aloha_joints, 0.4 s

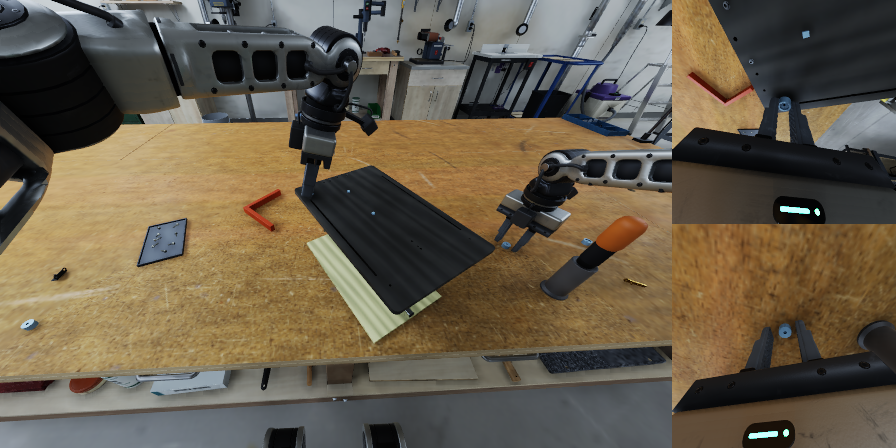R joints 107 53 -137 67 -66 64 -117, 499 -452 17, 0 0 -100, -86 -51 0, 32. L joints 109 4 -104 65 -75 100 -30, 498 39 191, -1 25 -97, -100 -3 0, 16. Torso joints 310. Base. Head -2 42. Camera 123 -3 430, 74 -3 -67, -3 -100 0
[1.907, 0.069, -1.806, 1.139, -1.307, 1.746, -0.523, 0.15, 1.860, 0.931, -2.389, 1.168, -1.145, 1.119, -2.041, 0.29, 0.310, 0.000, 0.000, 0.000, -0.034, 0.734]

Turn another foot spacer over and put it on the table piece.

[1.903, 0.069, -1.808, 1.139, -1.306, 1.745, -0.524, 0.00, 1.859, 0.931, -2.389, 1.167, -1.144, 1.119, -2.041, 0.00, 0.310, 0.000, 0.000, 0.000, -0.035, 0.734]
